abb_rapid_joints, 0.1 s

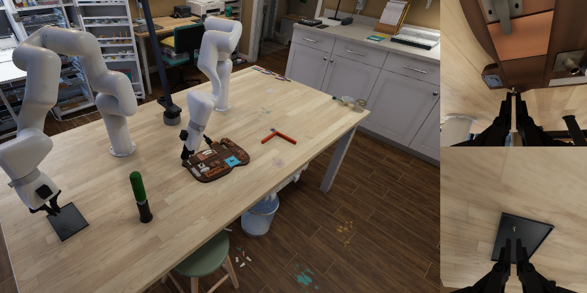R joints -59 10 -4 138 23 34 76, 281 -694 55, 19 8 -98, -38 93 1, 8. L joints 48 24 9 121 36 24 98, 343 -147 55, -11 -38 -92, 96 -28 0, 6. Camera 1099 -630 826, -57 53 -63, 66 75 2
T_ROB_R: MoveAbsJ [-58.6,9.6,-3.9,138.1,23.2,33.5,76.2], vmax, fine, tool0;
T_ROB_R: g_MoveTo 8.0;
T_ROB_L: MoveAbsJ [47.6,24.3,9.1,120.8,35.9,24.2,97.7], vmax, fine, tool0;
T_ROB_L: g_MoveTo 6.1;

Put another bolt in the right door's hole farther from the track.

T_ROB_R: MoveAbsJ [-58.6,9.6,-3.8,138.1,23.2,33.6,76.2], vmax, fine, tool0;
T_ROB_R: g_MoveTo 9.0;
T_ROB_L: MoveAbsJ [47.6,24.6,9.2,120.8,36.0,24.0,97.5], vmax, fine, tool0;
T_ROB_L: g_MoveTo 0.3;
